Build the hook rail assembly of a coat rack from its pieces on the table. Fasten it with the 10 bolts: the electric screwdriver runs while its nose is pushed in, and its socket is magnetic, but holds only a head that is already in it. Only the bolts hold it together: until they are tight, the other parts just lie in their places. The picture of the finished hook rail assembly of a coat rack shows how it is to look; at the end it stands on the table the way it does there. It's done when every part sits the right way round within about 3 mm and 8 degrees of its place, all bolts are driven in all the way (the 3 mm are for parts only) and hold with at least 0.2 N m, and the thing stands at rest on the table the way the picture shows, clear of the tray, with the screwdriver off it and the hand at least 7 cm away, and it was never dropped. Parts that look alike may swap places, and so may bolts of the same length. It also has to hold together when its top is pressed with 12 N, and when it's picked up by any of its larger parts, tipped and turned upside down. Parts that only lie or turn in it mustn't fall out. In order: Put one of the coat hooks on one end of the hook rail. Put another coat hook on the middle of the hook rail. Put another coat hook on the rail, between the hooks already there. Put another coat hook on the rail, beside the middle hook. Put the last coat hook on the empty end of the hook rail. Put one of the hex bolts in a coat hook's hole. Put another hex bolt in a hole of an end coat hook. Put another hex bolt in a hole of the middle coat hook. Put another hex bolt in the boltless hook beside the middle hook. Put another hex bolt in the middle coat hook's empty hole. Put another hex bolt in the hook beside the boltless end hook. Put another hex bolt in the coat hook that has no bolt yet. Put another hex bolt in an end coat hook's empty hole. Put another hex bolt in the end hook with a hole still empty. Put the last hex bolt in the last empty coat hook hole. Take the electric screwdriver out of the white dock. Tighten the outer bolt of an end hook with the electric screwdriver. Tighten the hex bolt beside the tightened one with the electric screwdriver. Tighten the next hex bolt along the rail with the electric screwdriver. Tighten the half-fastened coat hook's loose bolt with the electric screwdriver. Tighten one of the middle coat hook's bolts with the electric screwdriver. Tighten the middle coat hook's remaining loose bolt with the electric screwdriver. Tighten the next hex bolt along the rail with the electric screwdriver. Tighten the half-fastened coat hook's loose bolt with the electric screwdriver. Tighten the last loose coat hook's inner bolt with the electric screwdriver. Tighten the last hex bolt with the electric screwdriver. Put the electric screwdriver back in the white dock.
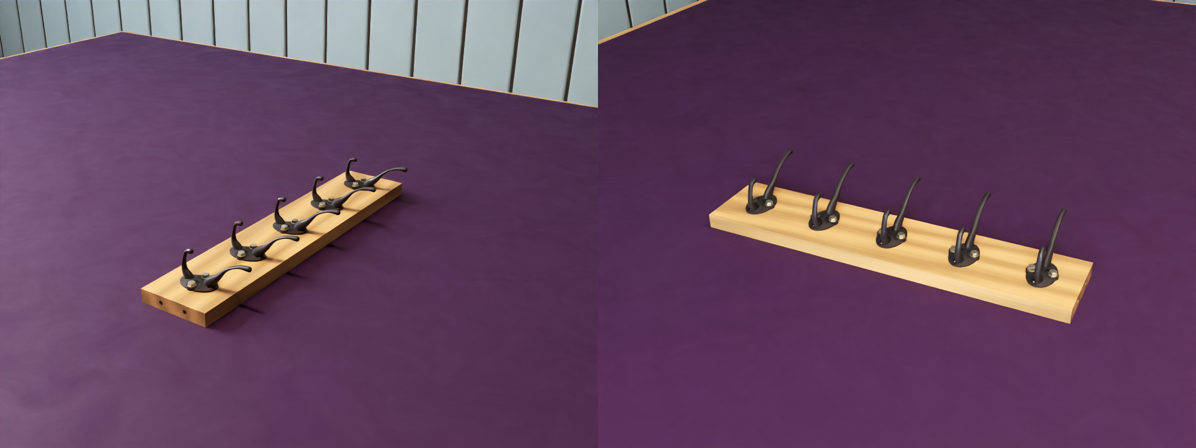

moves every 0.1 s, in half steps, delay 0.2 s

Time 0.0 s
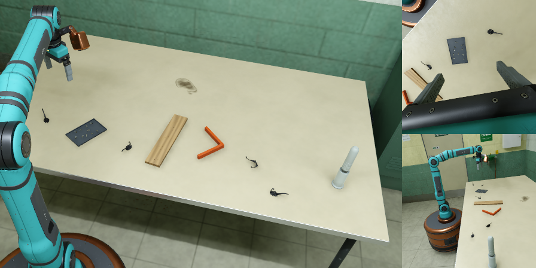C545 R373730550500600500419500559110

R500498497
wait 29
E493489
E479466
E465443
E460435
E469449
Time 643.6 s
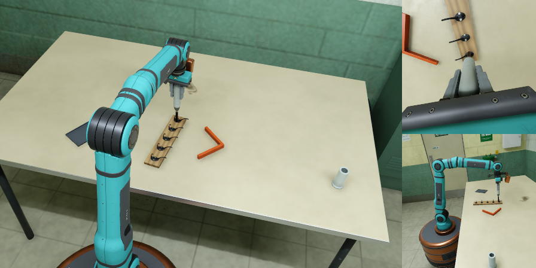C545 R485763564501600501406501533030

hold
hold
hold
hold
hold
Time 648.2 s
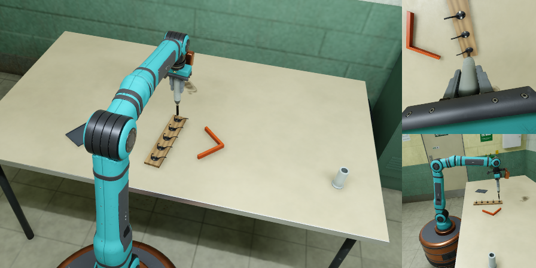C545 R486754564502600504406501533030

R503500508498500501500
hold
hold
hold
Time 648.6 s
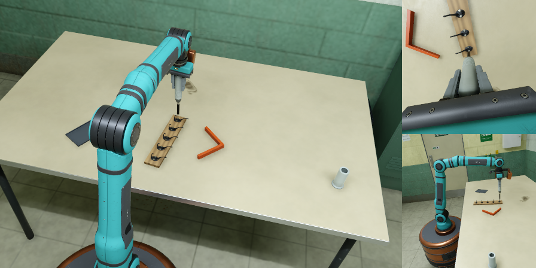C545 R487755567501600500406501533030

hold
hold
hold
hold
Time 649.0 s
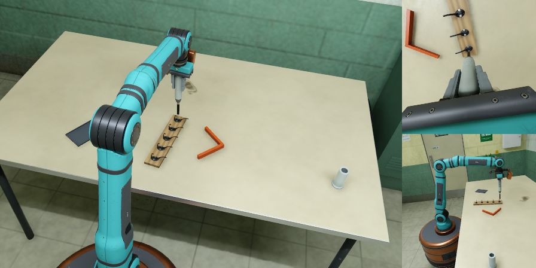C545 R487755568501600500406501533030

hold
hold
hold
hold
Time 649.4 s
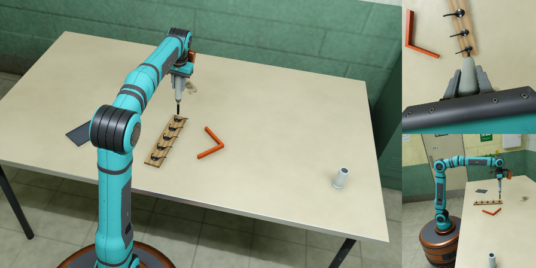C545 R487755568501600500406501533030

hold
hold
hold
hold
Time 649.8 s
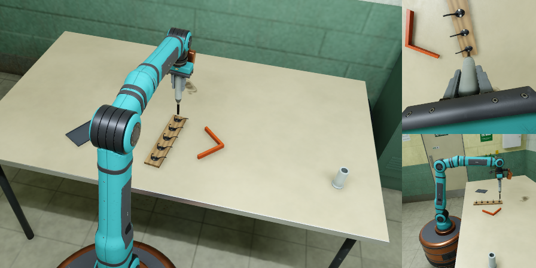C545 R487755568501600500406501533030

hold
hold
hold
hold
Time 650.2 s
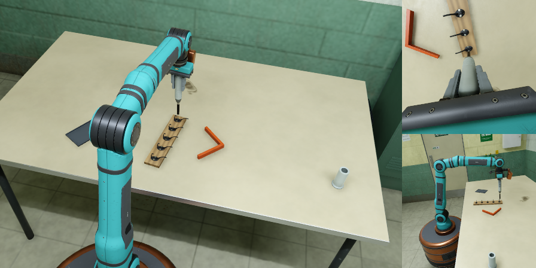C545 R487755568501600500406501533030

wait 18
R501500497
R500506500
R500514500
R499520498
R499522498
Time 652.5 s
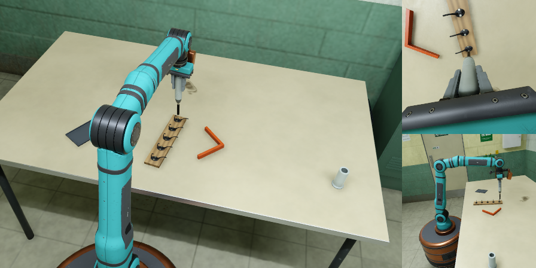C545 R487756568501600500406501533030

R501518497
R499514498
R501512497
R501512497
